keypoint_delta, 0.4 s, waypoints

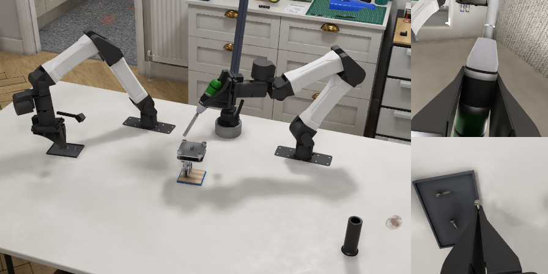R -475 1104 1703, 8 99 -10, -14 -9 -99, 2. L 13 890 1643, -97 -9 -22, 22 -1 -97, 36. Camera 1150, 1 53 85, 100 -2 0

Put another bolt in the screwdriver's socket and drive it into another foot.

R603485461581471450582467460 L500500500497500511501500491
